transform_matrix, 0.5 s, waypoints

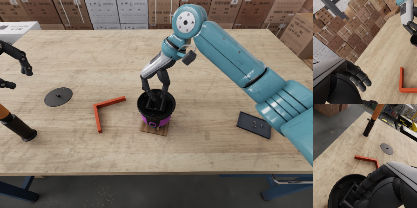R 517 -4 146, -21 -17 -96, 18 96 -20, 9, tips 15 33 124, 25 56 126, 6 57 125. L 480 340 253, 18 -9 -98, -89 41 -20, 30, tips 15 -24 124, 24 -69 125, 7 -69 125. Base. Head 0 50. Camera 188 0 497, 64 0 -77, 0 -100 0
right matrix: -0.962 0.178 -0.209 0.517 0.215 0.962 -0.166 -0.004 0.171 -0.205 -0.964 0.146; gripper: 0.009; thumb: 0.015 0.033 0.124; index: 0.025 0.056 0.126; middle: 0.006 0.057 0.125
left matrix: -0.424 -0.888 0.181 0.480 -0.906 0.415 -0.085 0.340 0.001 -0.200 -0.980 0.253; gripper: 0.030; thumb: 0.015 -0.024 0.124; index: 0.024 -0.069 0.125; middle: 0.007 -0.069 0.125
base: 0.000 0.000 0.000
head: 0.001 0.871

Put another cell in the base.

right matrix: -0.962 0.178 -0.209 0.518 0.215 0.962 -0.166 -0.004 0.171 -0.205 -0.964 0.134; gripper: 0.000; thumb: 0.017 0.045 0.121; index: 0.022 0.049 0.123; middle: 0.006 0.052 0.123
left matrix: -0.426 -0.886 0.182 0.480 -0.905 0.417 -0.088 0.340 0.002 -0.202 -0.979 0.253
base: 0.000 0.001 0.000
head: 0.000 0.881
